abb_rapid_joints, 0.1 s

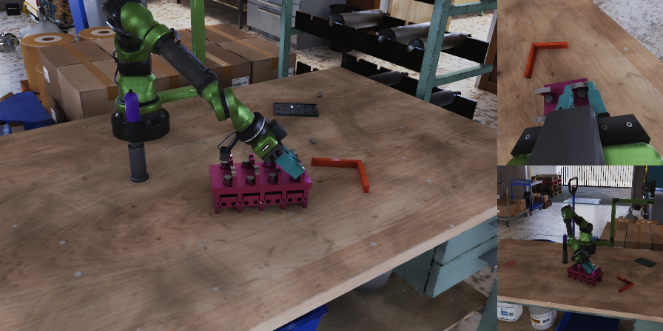R joints 27 50 41 86 9 40 -92, 554 140 102, 30 64 -71, 91 -42 0, 30. Camera 1270 -463 631, -72 49 -49, 55 84 2
MoveAbsJ [26.8,49.6,41.2,86.2,9.0,39.7,-92.4], vmax, fine, tool0;
g_MoveTo 30.1;

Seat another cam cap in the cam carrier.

MoveAbsJ [26.8,49.7,41.2,86.2,9.0,39.6,-92.4], vmax, fine, tool0;
g_MoveTo 45.1;
